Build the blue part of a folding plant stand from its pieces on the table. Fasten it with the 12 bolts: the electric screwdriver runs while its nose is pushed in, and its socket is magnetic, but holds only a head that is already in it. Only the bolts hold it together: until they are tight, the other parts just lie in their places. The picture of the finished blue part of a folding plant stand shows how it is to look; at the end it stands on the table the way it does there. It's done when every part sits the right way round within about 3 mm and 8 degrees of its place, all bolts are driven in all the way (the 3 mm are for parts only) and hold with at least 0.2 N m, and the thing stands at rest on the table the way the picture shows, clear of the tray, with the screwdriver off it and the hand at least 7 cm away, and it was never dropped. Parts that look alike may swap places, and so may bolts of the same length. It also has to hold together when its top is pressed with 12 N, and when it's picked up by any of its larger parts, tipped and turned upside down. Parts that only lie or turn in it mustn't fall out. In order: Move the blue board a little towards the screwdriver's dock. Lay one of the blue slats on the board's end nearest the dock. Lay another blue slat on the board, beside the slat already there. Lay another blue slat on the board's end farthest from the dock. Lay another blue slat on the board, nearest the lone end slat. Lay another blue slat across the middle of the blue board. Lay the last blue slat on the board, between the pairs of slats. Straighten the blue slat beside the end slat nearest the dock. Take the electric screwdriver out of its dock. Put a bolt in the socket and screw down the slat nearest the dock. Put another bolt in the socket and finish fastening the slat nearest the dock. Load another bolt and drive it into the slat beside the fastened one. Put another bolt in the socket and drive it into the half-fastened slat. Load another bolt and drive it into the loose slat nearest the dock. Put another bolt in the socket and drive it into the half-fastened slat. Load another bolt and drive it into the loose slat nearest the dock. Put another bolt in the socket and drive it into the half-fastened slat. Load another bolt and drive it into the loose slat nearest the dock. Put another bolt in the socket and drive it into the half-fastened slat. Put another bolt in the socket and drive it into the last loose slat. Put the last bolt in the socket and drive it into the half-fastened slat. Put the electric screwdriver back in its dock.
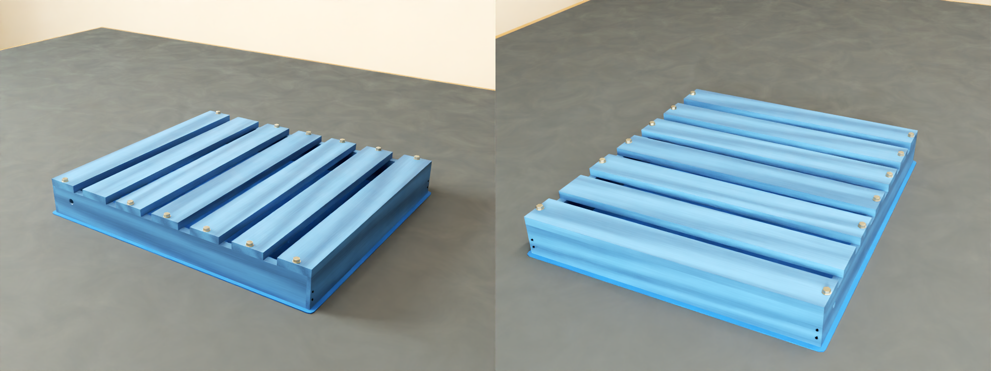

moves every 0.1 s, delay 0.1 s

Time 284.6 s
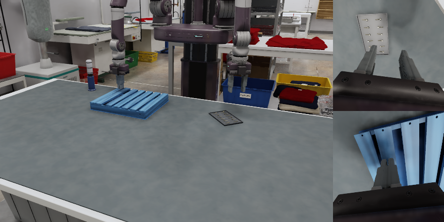C523 R436618616501600501590500456000e446493627 L578602552500600500599500511049e579478574

R494501486
R493500485499500501500
R493501486
R493501485
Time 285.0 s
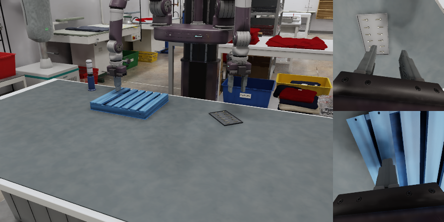C523 R433619609500600500590500456000e446495625 L578602552500600500599500511049e579478574

R494501485
R494500486
R495500489
R496500492
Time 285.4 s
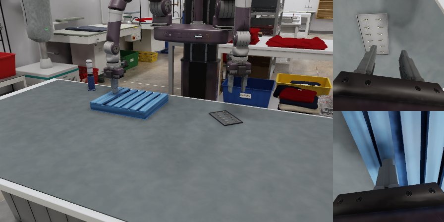C523 R430620603500600500590500456000e446497622 L578602551500600500599500511049e579478574

R498501496
R500502499
R501503501
R500503501
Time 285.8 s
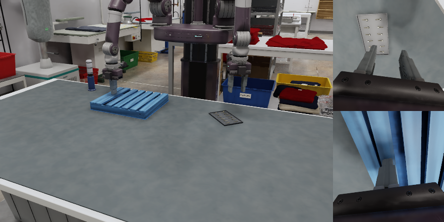C523 R429621601500600500590500456000e446499622 L578602552500600500599500511049e579478574

R500503501
R500502501
hold
hold
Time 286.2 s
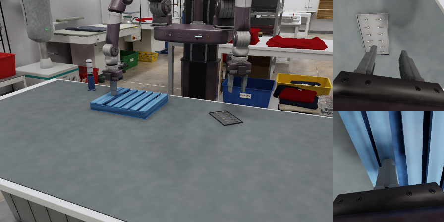C523 R429622601500600500590500456000e446500622 L578602552500600500599500511049e579478574

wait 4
R501500501
R501501501
R500501501
hold
R500501501
hold
hold
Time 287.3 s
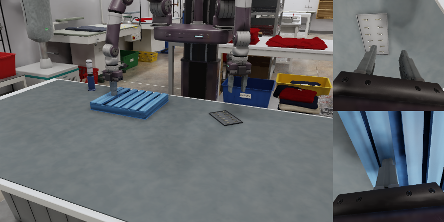C523 R429622601500600500590500456000e446500622 L578602552500600500599500511049e579478574

R501500501
R501501500
R502501500
hold
R503500500
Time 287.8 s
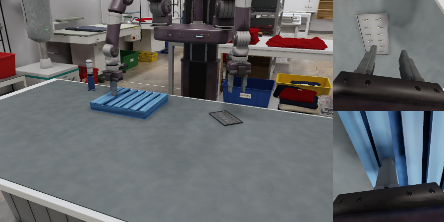C523 R430622601500600500590501456000e446500621 L578602552500600500599500511049e579478574

R503500500
R503501500
hold
R502500500
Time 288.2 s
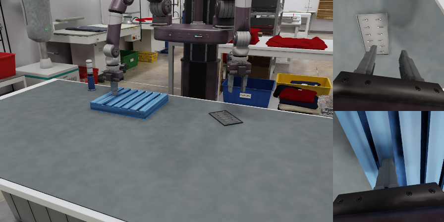C523 R430622601500600500590501456000e446500621 L578602552500600500599500511049e579478574

R502500499
R502500499
hold
R502500500
